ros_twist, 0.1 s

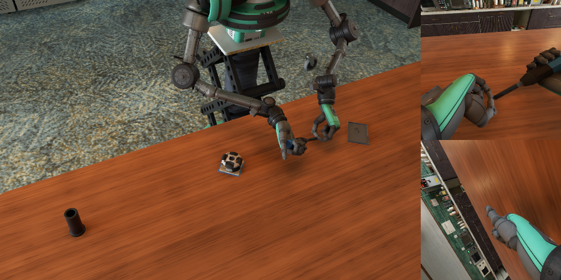R 580 -108 894, 86 30 41, 49 -34 -80, 0, tips 65 95 80, 22 46 78, 5 44 77, -11 41 74, -30 52 79. L 500 27 789, 11 -54 -84, -98 -20 1, 0, tips 17 -40 106, 20 -52 108, 7 -45 63, -10 -43 56, -22 -42 51. Base. Camera 1253 -804 1810, -63 32 -70, 44 90 2

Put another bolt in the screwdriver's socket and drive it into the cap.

right_twist: {linear: {x: -0.001, y: 0.006, z: 0.005}, angular: {x: 0.00, y: 0.00, z: 0.00}}
right_gripper: {position: 0.000}
right_thumb: {thumb_x: 0.000, thumb_y: 0.000, thumb_z: 0.000}
right_index: {index_x: 0.000, index_y: 0.000, index_z: 0.000}
right_middle: {middle_x: 0.000, middle_y: 0.000, middle_z: 0.000}
right_ring: {ring_x: 0.000, ring_y: 0.000, ring_z: 0.000}
right_little: {little_x: 0.000, little_y: 0.000, little_z: 0.000}
left_twist: {linear: {x: 0.000, y: 0.000, z: 0.000}, angular: {x: 0.00, y: 0.00, z: 0.00}}
left_gripper: {position: 0.000}
left_thumb: {thumb_x: 0.000, thumb_y: 0.000, thumb_z: 0.000}
left_index: {index_x: 0.000, index_y: 0.000, index_z: 0.000}
left_middle: {middle_x: 0.000, middle_y: 0.000, middle_z: 0.000}
left_ring: {ring_x: 0.000, ring_y: 0.000, ring_z: 0.000}
left_little: {little_x: 0.000, little_y: 0.000, little_z: 0.000}
cmd_vel: {linear: {x: 0.000, y: 0.000}, angular: {z: 0.00}}
